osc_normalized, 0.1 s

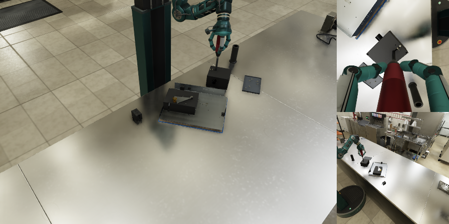R 417 14 207, 1 -3 -100, -73 68 -3, 28, tips 0 -21 151, 21 12 152, -20 11 151. Base. Camera 1154 -1002 932, -54 48 -69, 67 74 0

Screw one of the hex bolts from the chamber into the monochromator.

[-0.003, 0.003, 0.022, 0.000, 0.000, 0.000, 0.82, 0.000, 0.000, 0.000, 0.000, 0.000, 0.006, -0.007, 0.007, 0.006, 0.000, 0.000, 0.000]
